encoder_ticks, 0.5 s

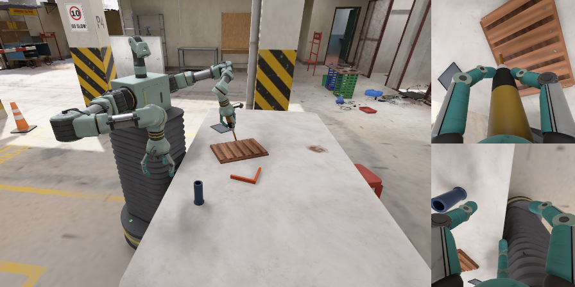R joints 102 66 -98 118 -120 110 20, 411 -340 169, -1 0 -100, -100 7 1, 96, tips 0 -56 147, 48 28 147, -49 28 147. L joints 108 40 -111 120 -133 112 4, 464 248 162, 16 32 -93, 80 -60 -7, 30, tips 0 23 145, 19 -10 145, -20 -14 146. Torso joints 306. Base. Camera 981 -919 702, -42 78 -47, 88 47 0
3206,2801,937,3392,684,3300,2275,96,0,-56,147,48,28,147,-49,28,147,3274,2500,786,3408,537,3323,2092,30,0,23,145,19,-10,145,-20,-14,146,306,0,0,2048

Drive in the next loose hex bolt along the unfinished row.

3205,2803,938,3391,686,3297,2275,96,0,-56,147,49,28,147,-49,28,147,3246,2669,906,3404,717,3227,1983,15,0,-8,126,-18,9,115,18,11,115,306,0,0,2048
